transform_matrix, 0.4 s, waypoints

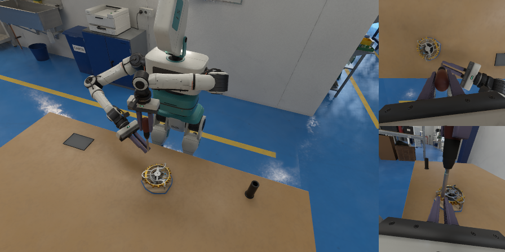R 435 -13 118, 28 86 -43, 95 -31 -1, 12. L 438 0 283, 0 0 -100, 16 -99 0, 35. Base. Camera 1040 366 954, -71 -18 -68, -32 95 7
right matrix: 0.142 0.951 0.276 0.435 0.409 -0.310 0.858 -0.013 0.901 -0.009 -0.433 0.118; gripper: 0.012
left matrix: 0.988 0.157 -0.002 0.438 0.157 -0.988 -0.001 0.000 -0.002 0.001 -1.000 0.283; gripper: 0.035
base: 0.000 0.000 0.000

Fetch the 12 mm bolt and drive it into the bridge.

right matrix: 0.160 0.950 0.267 0.429 0.455 -0.311 0.834 -0.043 0.876 -0.012 -0.482 0.126
left matrix: 0.988 0.157 -0.001 0.438 0.157 -0.988 -0.002 0.000 -0.002 0.002 -1.000 0.284; gripper: 0.025
